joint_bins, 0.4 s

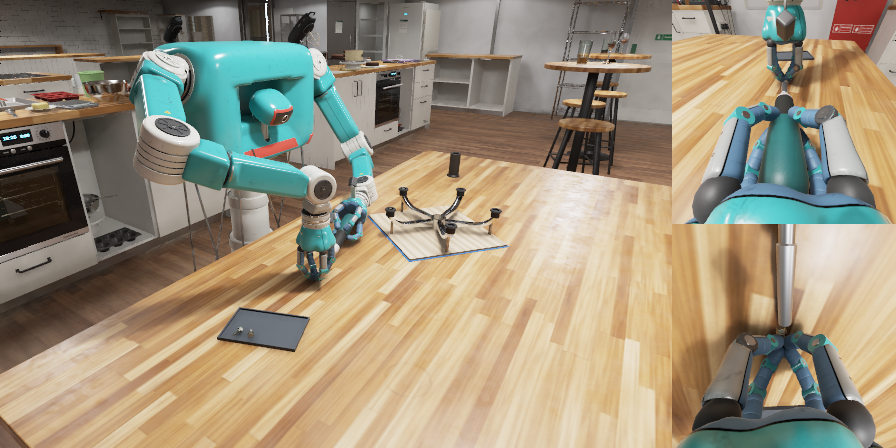R joints 61 50 -80 99 -109 72 -86, 429 -225 13, 0 -1 -100, 87 -50 0, 4, tips 0 -9 121, 8 0 121, 0 8 121, -8 0 121. L joints 22 25 -55 93 -74 19 -122, 384 -48 43, 25 -95 -19, -65 -31 69, 24, tips 0 16 122, 15 0 122, 0 -22 122, -22 0 122. Torso joints 448. Base. Camera 930 -890 512, -51 76 -41, 83 56 0

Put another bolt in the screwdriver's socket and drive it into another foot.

128 128 128 128 128 128 128 4 128 128 128 128 128 128 128 128 128 128 128 128 133 122 125 122 125 125 131 19 128 128 128 128 128 128 128 128 128 128 128 128 128 128 128 128
